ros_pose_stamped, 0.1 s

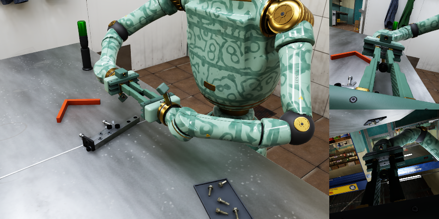R 466 -12 132, -1 100 0, -100 -1 0, 16. L 466 12 135, -1 -100 0, -100 1 0, 26. Base. Camera 951 760 613, -52 -68 -51, -79 61 0
right_pose: {position: {x: 0.4665, y: -0.0124, z: 0.1316}, orientation: {x: -0.501, y: 0.500, z: 0.503, w: 0.497}}
right_gripper: {position: 0.0155}
left_pose: {position: {x: 0.4659, y: 0.0118, z: 0.1354}, orientation: {x: 0.498, y: -0.501, z: 0.499, w: 0.502}}
left_gripper: {position: 0.0256}
base: {forward: 0.0000, left: 0.0000, turn_left: 0.000}

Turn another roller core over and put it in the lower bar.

right_pose: {position: {x: 0.4662, y: -0.0118, z: 0.1310}, orientation: {x: -0.501, y: 0.499, z: 0.503, w: 0.497}}
right_gripper: {position: 0.0105}
left_pose: {position: {x: 0.4664, y: 0.0118, z: 0.1349}, orientation: {x: 0.497, y: -0.501, z: 0.499, w: 0.502}}
left_gripper: {position: 0.0106}
base: {forward: 0.0001, left: 0.0002, turn_left: 0.000}
